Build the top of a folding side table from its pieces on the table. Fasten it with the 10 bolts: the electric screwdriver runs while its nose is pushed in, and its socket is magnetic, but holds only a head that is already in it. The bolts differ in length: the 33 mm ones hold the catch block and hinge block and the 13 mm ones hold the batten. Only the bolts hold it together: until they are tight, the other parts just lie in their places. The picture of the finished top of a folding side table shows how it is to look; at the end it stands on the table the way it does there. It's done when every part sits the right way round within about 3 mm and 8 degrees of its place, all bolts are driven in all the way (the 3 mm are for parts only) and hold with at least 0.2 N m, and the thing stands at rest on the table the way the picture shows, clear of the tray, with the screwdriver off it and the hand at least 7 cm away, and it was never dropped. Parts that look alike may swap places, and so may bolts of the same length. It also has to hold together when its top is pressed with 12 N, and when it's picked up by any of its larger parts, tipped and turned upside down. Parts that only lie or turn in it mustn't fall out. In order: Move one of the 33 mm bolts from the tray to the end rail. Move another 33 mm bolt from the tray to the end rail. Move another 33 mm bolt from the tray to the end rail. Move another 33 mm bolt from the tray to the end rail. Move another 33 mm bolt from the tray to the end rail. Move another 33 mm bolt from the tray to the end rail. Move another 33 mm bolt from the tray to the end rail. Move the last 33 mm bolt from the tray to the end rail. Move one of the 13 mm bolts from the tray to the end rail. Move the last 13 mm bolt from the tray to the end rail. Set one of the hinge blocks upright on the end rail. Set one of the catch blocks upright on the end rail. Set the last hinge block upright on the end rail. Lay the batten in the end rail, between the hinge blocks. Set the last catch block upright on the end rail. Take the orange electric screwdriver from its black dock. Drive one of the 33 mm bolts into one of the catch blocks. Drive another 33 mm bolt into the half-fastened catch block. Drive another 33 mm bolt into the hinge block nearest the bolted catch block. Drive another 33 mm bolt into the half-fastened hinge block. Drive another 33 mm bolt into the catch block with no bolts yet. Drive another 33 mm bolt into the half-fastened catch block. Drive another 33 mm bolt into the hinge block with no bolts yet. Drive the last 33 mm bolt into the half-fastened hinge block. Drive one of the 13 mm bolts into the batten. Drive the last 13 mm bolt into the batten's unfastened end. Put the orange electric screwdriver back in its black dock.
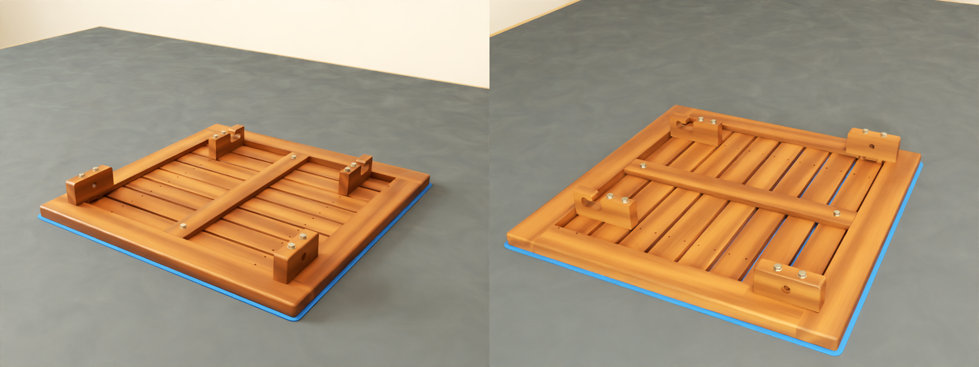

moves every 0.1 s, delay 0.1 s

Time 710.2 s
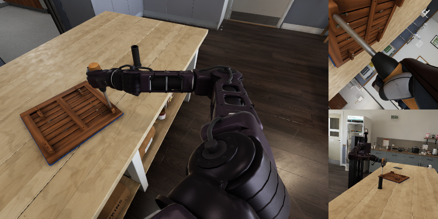C550 R437588368458513590413521456000t530550588i517531569m505525565r493521562l482523563e541574334 E449550

hold
Ri501507475
hold
Ri500507473
hold
Ri500507474
Ri500505474
Rr499514481
Ri501507475
Ri501507473
hold
Ri501507474
Ri500505474
Ri500507473
Ri500505475
Ri500507475
Ri500505474
hold
Ri501507475
hold
Ri501507473
Ri501507475
Ri500505474
Ri500506474
hold
Ri500507475
Ri500507473
hold
Ri501507474
R500503499i500505474
R500499499
R500494498i501507475
R500491498i501507473r498514481
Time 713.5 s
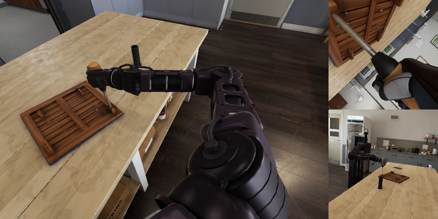C550 R437587368458513590413521456000t530551588i517531569m505525565r493521562l482523563e541574334 E449550

R499487498
R500481498m499514482
R500484498i500505474
R500491499i500505475
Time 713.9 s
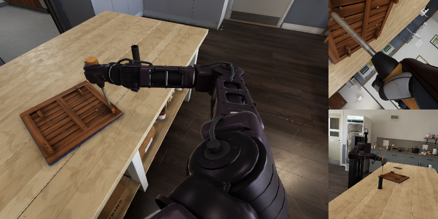C550 R437582368458512590413521456000t531550587i517531569m504525565r493521562l482523563e541572334 E449550

R500496499i500505474
Ri500506474
Ri500507475
Ri500507473m500514482
hold
Ri501507474
Ri500505474
Rt499510494i501507473
Ri500505475
Ri500507475
Ri500505474
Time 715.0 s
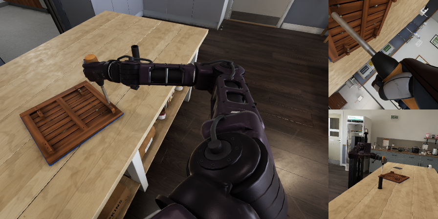C550 R437581368458512590413521456000t531551587i517531569m505525565r493521562l482523563e541570334 E449550

hold
Ri501507473
Ri500505475
Ri500507475
Rt497510495i500505474 B500500507
B500500522
Ri501507473 B500499539
Ri500505475 B501499553
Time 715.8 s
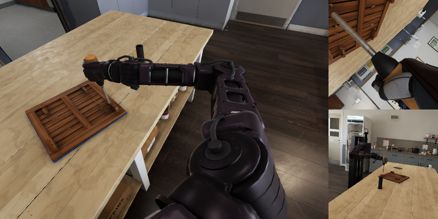C550 R437581368458512590413521456000t531550588i517531569m505525565r493521562l482523563e541570335 E449550

Ri500507475 B501499559
Ri500505474 B501499558
B500500551
Ri501507475l499510473 B500500536
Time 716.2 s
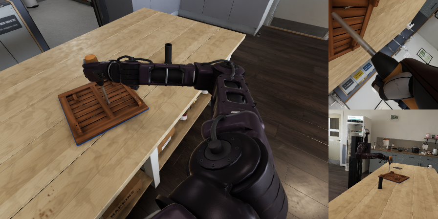C550 R437581368458512590413521456000t531550588i517531569m505525565r493521562l482523563e544570334 E449550

B500500518
Ri500507473
Ri500507475
Ri500507473
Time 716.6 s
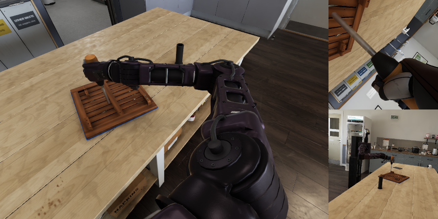C550 R437581368458512590413521456000t531550588i517531569m505525565r493521562l482522563e541570334 E449550

Ri500505474
hold
Ri501507474
hold
Ri501507473l500510473
Ri500507475
hold
Ri500507473
hold
R502500502498498502500i501507474
R504501506495497505500i500505474
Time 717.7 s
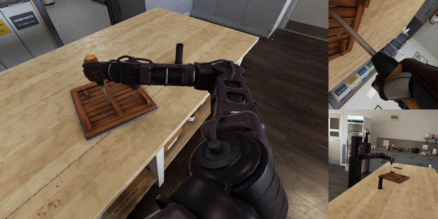C550 R437581368457512590413520456000t531550588i517531569m505525565r493521562l482523563e541570335 E449550

R505503513491497507500
R503505519487498507500i500505475
R501507524485501506500i501507474m500514482
R498508526484505504500i500505474
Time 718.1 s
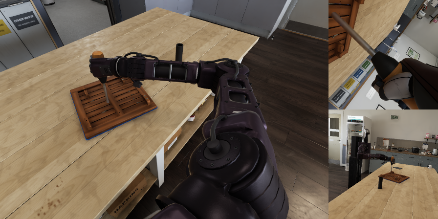C550 R438583375453521586413505451000t531550588i517531569m505525565r493521562l482523563e543569334 E449550

R497509527482508503500
R496509527482508502500i500507474
R498509526483508501500
R499508523483509501500i500507473
